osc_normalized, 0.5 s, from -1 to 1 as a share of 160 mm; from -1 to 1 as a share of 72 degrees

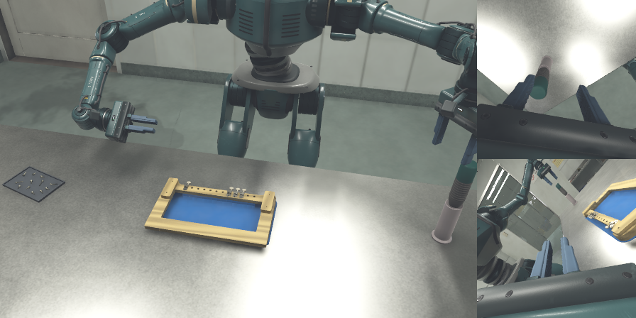R 381 -283 139, 2 100 0, 81 -1 -59, 16. L 500 471 267, -1 -1 -100, -77 -63 1, 70. Base. Camera 1362 201 832, -77 -18 -61, -23 97 0

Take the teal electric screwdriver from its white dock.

[0.000, 0.000, 0.000, 0.000, 0.000, 0.000, 0.72, 0.015, 0.264, -0.026, 0.000, 0.000, 0.000, -0.27, 0.000, 0.000, 0.000]
